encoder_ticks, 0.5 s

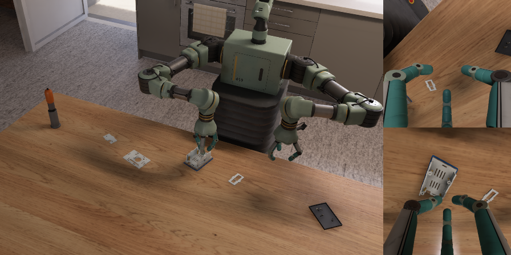R joints 85 27 -85 114 -133 111 161, 447 -72 95, 7 4 -100, 36 93 7, 24, tips 0 -20 147, 17 10 147, -17 10 147. L joints 93 53 -87 125 -123 114 118, 401 237 139, 0 0 -100, 12 99 0, 62, tips 0 39 141, 34 -19 141, -33 -20 141. Torso joints 280. Base. Camera 1614 310 1158, -74 -28 -61, -39 92 4
3011,2360,1076,3342,529,3314,3884,24,0,-20,147,17,10,147,-17,10,147,3106,2655,1059,3473,645,3344,3385,62,0,39,141,34,-19,141,-33,-20,141,280,0,0,2048

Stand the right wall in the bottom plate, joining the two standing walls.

3071,2451,1050,3418,610,3304,3637,23,0,-20,147,18,10,147,-17,10,147,3131,2609,1007,3450,664,3297,3066,62,0,39,141,35,-20,141,-33,-20,141,281,0,0,2048
